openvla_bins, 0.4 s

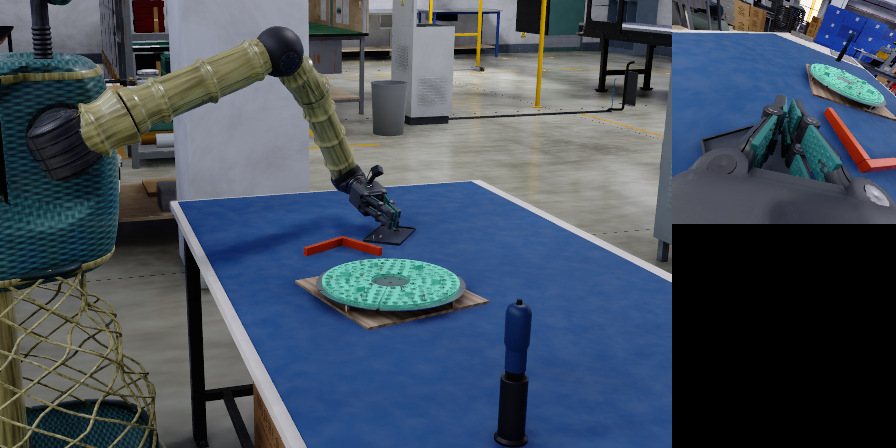R 140 -17 2225, 48 49 -73, -87 13 -48, 6. Base. Camera 646, 0 -96 -27

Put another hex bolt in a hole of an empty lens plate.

128 119 125 129 128 128 0 128 128 128
